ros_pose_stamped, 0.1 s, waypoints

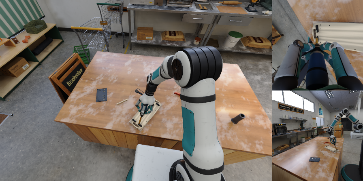R 432 206 144, -38 15 -91, 4 -98 -18, 28, tips 0 -26 145, 22 -7 146, 12 16 146, -11 16 145, -23 -7 145. Base. Camera 19 199 900, 61 9 -78, 15 -99 0
pose: {position: {x: 0.4324, y: 0.2059, z: 0.1441}, orientation: {x: -0.977, y: -0.039, z: 0.190, w: 0.086}}
gripper: {position: 0.0277}
thumb: {thumb_x: 0.0000, thumb_y: -0.0263, thumb_z: 0.1449}
index: {index_x: 0.0218, index_y: -0.0067, index_z: 0.1459}
middle: {middle_x: 0.0116, middle_y: 0.0157, middle_z: 0.1459}
ring: {ring_x: -0.0113, ring_y: 0.0161, ring_z: 0.1451}
little: {little_x: -0.0227, little_y: -0.0068, little_z: 0.1451}
base: {forward: 0.0000, left: 0.0000, turn_left: 0.000}

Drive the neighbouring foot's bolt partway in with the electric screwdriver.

pose: {position: {x: 0.4355, y: 0.2043, z: 0.1548}, orientation: {x: -0.977, y: -0.038, z: 0.191, w: 0.087}}
gripper: {position: 0.0134}
thumb: {thumb_x: 0.0020, thumb_y: 0.0027, thumb_z: 0.1259}
index: {index_x: -0.0203, index_y: 0.0053, index_z: 0.1108}
middle: {middle_x: -0.0085, middle_y: -0.0143, middle_z: 0.1199}
ring: {ring_x: 0.0114, ring_y: -0.0175, ring_z: 0.1113}
little: {little_x: 0.0128, little_y: 0.0032, little_z: 0.1185}
base: {forward: 0.0002, left: -0.0007, turn_left: 0.000}
